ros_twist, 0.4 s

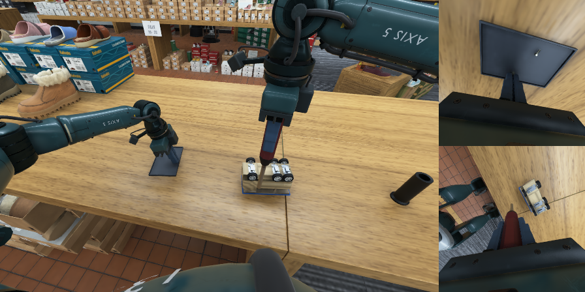R 406 -19 276, 0 -1 -100, 99 -14 0, 29. L 536 281 20, 5 -23 -97, 98 21 0, 2. Base. Head 13 42. Camera 111 18 511, 72 16 -67, 22 -98 0

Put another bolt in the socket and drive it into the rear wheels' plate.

right_twist: {linear: {x: 0.000, y: 0.000, z: 0.000}, angular: {x: 0.00, y: 0.00, z: 0.00}}
right_gripper: {position: 0.000}
left_twist: {linear: {x: -0.014, y: -0.035, z: 0.084}, angular: {x: -0.09, y: -0.15, z: -0.48}}
left_gripper: {position: 0.000}
cmd_vel: {linear: {x: 0.000, y: 0.000}, angular: {z: 0.000}}
head: {pan: 0.00, tilt: 0.00}
